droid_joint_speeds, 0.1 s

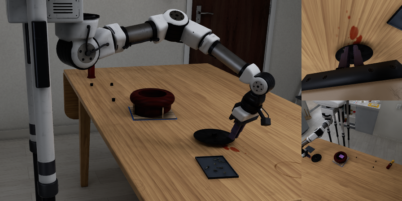R joints -18 103 122 80 75 85 10, 770 -78 808, -16 36 -92, -91 -42 -1, 11. Torso joints 631. Base. Camera 18 -1278 1347, 33 90 -29, 94 -33 3

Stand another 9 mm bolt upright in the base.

[0.39, 0.03, 0.06, 0.23, 0.11, 0.22, 0.00, 0.87, 0.000, 0.000, 0.000, 0.00]
